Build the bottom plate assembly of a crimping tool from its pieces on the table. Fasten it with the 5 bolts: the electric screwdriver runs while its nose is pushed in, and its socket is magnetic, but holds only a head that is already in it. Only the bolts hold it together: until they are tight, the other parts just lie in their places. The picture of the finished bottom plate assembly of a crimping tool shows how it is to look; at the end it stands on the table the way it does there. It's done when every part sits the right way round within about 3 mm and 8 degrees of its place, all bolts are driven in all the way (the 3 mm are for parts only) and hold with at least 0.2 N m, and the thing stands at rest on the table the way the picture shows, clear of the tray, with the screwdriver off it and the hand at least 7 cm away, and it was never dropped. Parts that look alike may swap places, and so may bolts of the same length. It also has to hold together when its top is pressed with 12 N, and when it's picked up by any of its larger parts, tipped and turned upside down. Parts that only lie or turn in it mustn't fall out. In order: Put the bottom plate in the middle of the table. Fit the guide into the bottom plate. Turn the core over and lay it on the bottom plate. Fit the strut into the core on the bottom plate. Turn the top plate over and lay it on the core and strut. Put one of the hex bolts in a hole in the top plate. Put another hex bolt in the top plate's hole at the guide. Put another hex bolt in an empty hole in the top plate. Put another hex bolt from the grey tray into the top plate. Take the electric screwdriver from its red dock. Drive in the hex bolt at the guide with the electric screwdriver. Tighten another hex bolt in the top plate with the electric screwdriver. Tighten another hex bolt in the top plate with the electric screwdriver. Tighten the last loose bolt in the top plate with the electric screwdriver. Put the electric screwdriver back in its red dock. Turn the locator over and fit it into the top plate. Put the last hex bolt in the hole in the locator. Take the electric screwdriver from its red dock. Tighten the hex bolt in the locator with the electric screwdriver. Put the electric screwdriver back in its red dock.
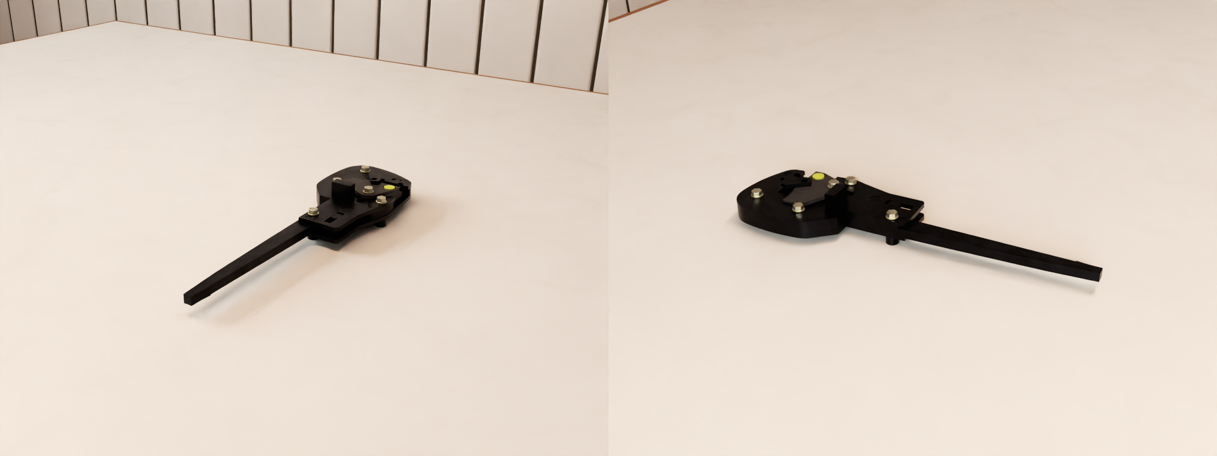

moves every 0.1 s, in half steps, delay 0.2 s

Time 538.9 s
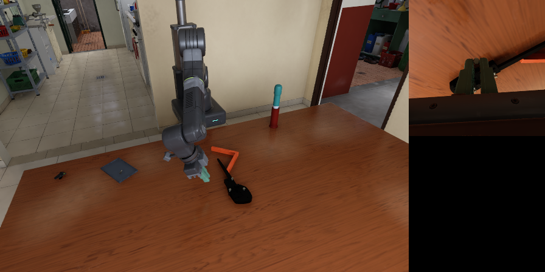C533 R498662422536592514510481598008e490553489

R549496482499484534500
R551498481497486534500
R552500479495488533500
R550500480493488533500
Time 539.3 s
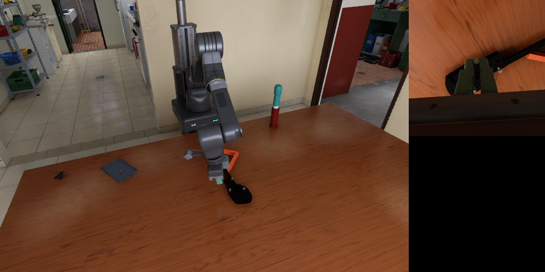C533 R510662418510598519502481598008e504557488

R550500480491490534500
R550500478486492533500
R548502478484492532500
R546502479486492531500
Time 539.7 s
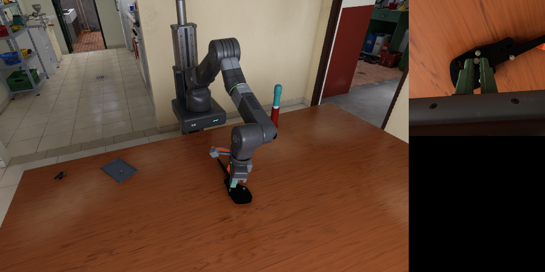C533 R521662413482597514498486599008e519564488

R545504481487492529500
R535510486488494522500
R519518495493498512500
R506520498
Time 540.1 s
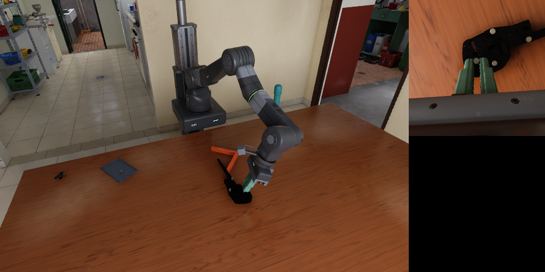C533 R532663408459591502494495600008e531572488

hold
hold
hold
hold
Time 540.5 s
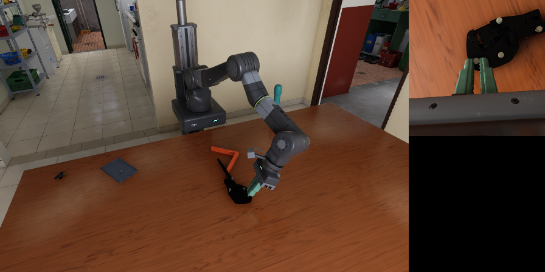C533 R535666407454589499493498600008e535577488

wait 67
R497502503
R495506504
R496506501
R498506501
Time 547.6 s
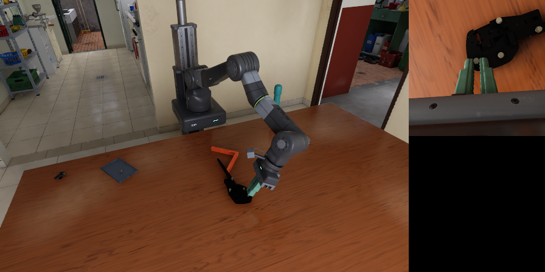C533 R534666407454589499493498600008e534577488

R499506502
R497506503
R498504501
R498504499
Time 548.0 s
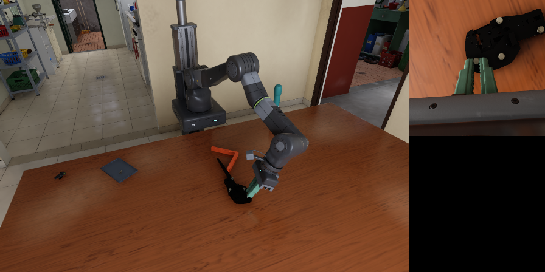C533 R534668407454589499493498600008e534577488

R499504498
R502504501
R503504503
R498498501500500500500
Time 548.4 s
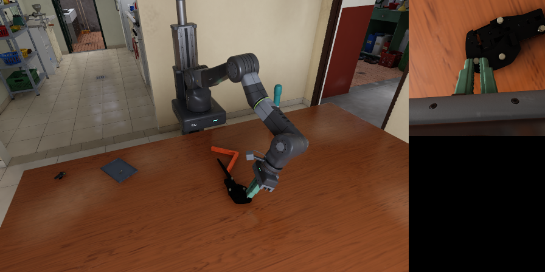C533 R534668407454589499493498600008e534578487

hold
hold
hold
hold
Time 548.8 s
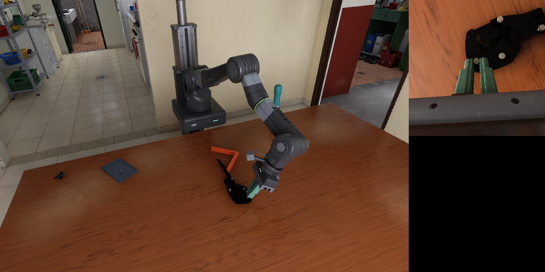C533 R534669407454589499494497600008e535578487

hold
R498498501
hold
hold
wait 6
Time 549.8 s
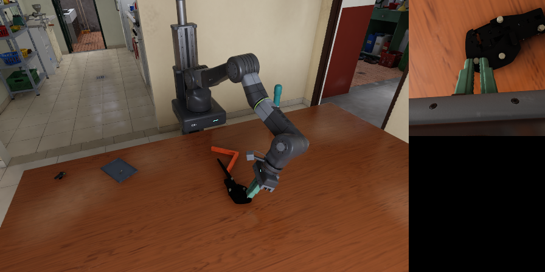C533 R534668407454589499494498600008e535578487

hold
hold
hold
hold
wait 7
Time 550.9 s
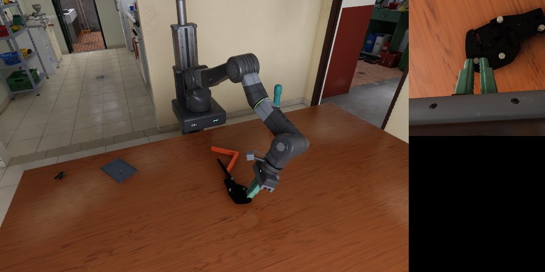C533 R534668407454589499494498600008e535578487

hold
hold
hold
hold
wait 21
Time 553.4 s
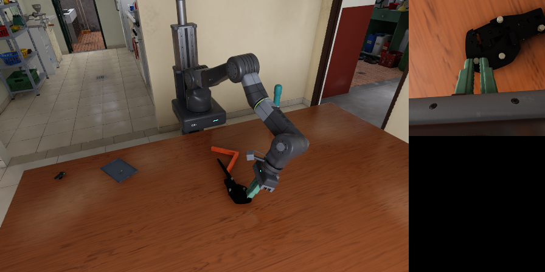C533 R534668407454589499494498600008e535578487

hold
hold
hold
hold
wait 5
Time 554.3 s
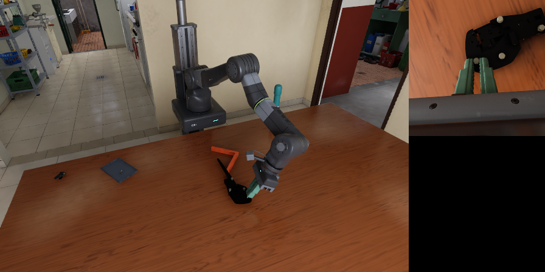C533 R534668407454589499494498600008e535578487

hold
hold
hold
hold
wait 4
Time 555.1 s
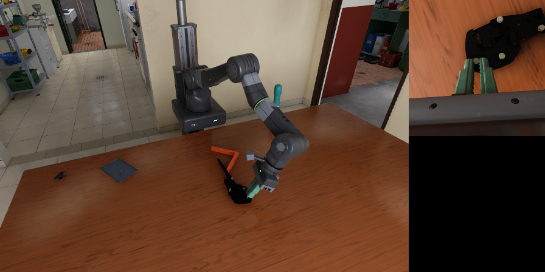C533 R534668407454589499494498600008e535578487

hold
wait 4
R498496501
R498494501
hold
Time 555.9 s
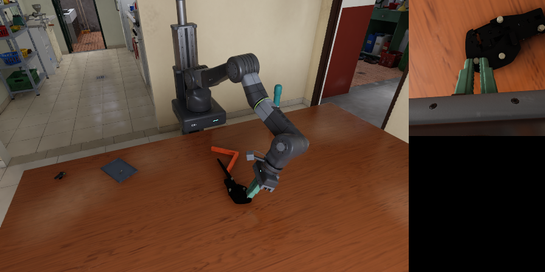C533 R534668407454589499494498600008e535578487

R497498503
R497502503
hold
R498502501
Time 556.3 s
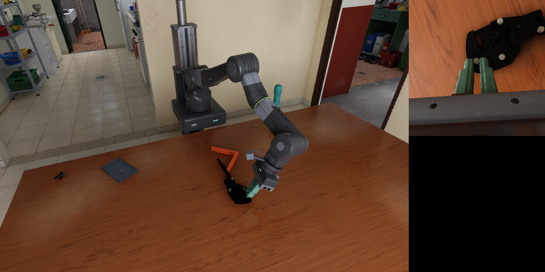C533 R534668407454589499494498600008e534578487

hold
R501500502
hold
R501502504
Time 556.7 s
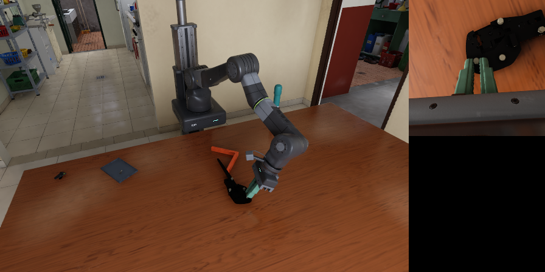C533 R533668407454589499494498600008e534578487

R499500504
R497502505
R495502504
R494502502
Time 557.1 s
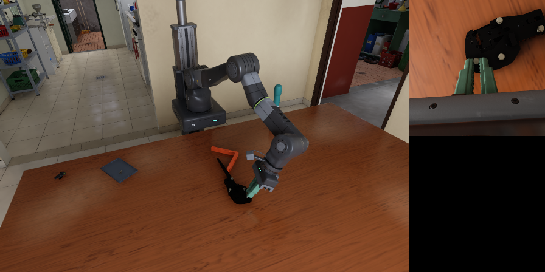C533 R534668407454589499493498600008e535578487

R497502497
R499502498
R502504499
R502504501
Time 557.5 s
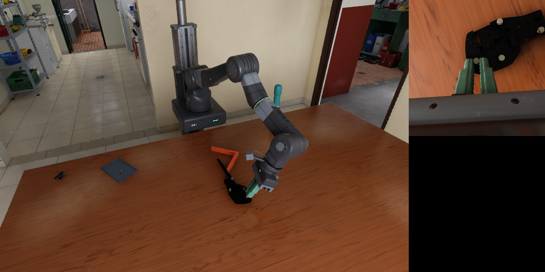C533 R533668407454589499494498600008e534578487

R499498502500500500500
R501500502
R501500502499500498500
hold
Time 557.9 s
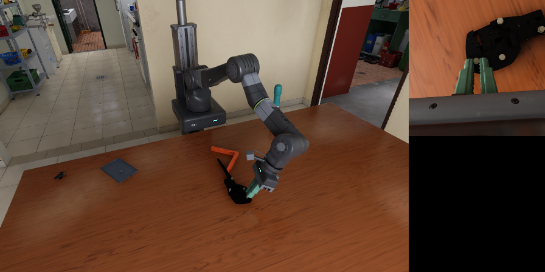C533 R534668407453588499494498600008e535578487

hold
hold
hold
hold
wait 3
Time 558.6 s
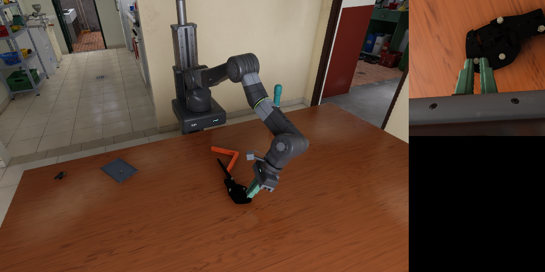C533 R534668407454589499494498600008e535578487

hold
hold
hold
hold
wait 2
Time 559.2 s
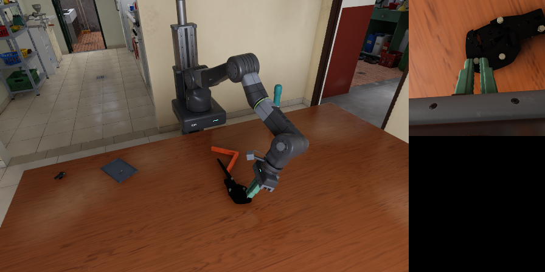C533 R534668407454589499494498600008e535578487

hold
hold
hold
hold
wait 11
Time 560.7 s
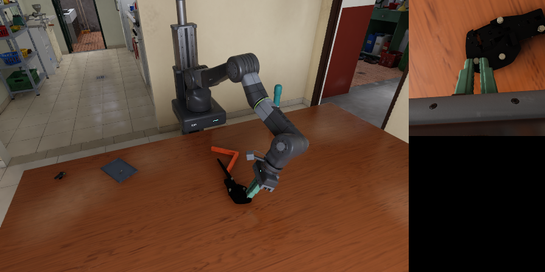C533 R534668407454589499494498600008e535578487

hold
hold
hold
hold
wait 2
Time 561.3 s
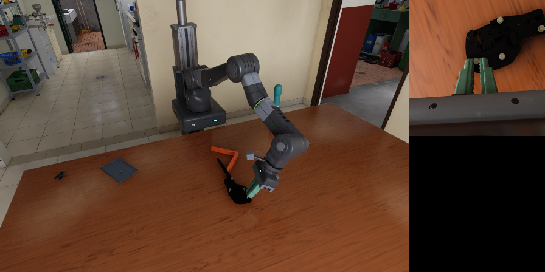C533 R534668407454589499493498600008e535578487

hold
hold
hold
hold
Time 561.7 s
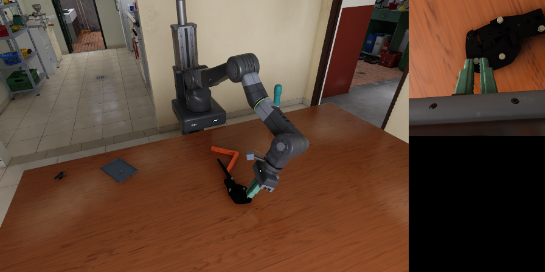C533 R534668407454589499494498600008e535578487

hold
hold
hold
hold
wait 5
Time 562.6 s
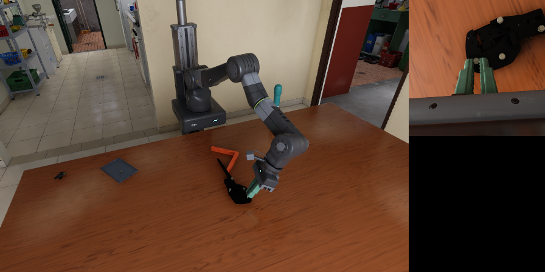C533 R534668407454589499494498600008e535578487

hold
hold
hold
hold
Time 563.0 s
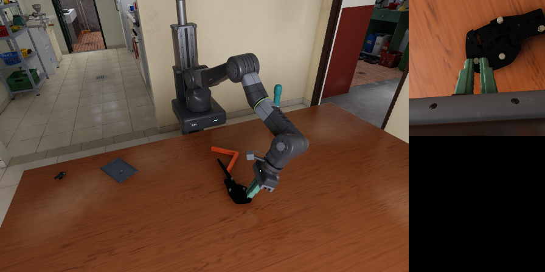C533 R534668407454589499494498600008e535578487

hold
hold
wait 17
R501500502
R501498502
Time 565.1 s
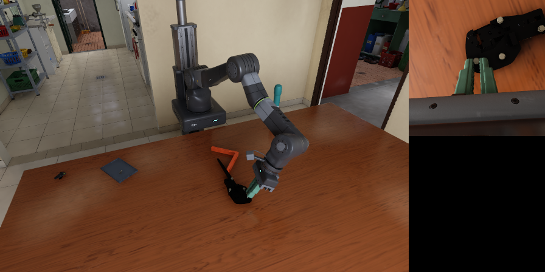C533 R534668407454589499494498600008e535578487

R501496502
R499496502501500498500
R497498503
R496500501
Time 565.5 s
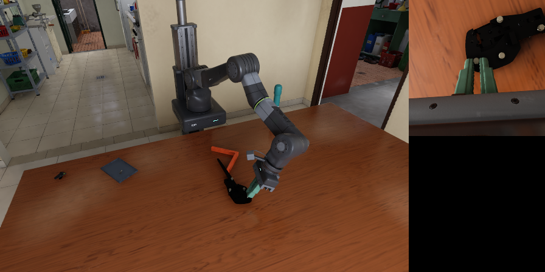C533 R534668407454589499493498600008e535578487

R498502501
R500502500
hold
hold
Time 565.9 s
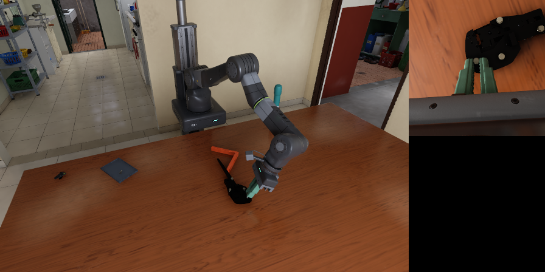C533 R534668407455589499494497600008e534578487

R501502502
R501504504
R499504504
R497504503
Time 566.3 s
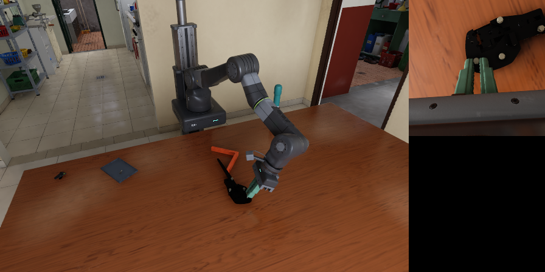C533 R534668407454589499494497600008e534578487

hold
R498498499
hold
R500498500
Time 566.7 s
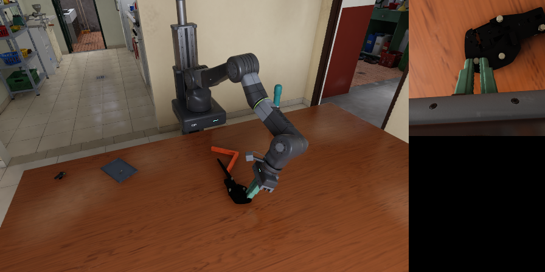C533 R534669407455589499493497600008e534578487

hold
R501500502
hold
R499502502
R499504502
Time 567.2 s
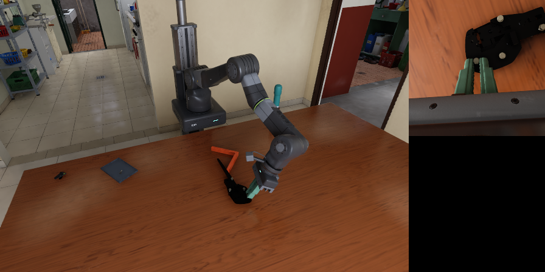C533 R534669407455589499494497600008e534578487

R499506502
hold
R500500500500500500514
R500498500500500500507
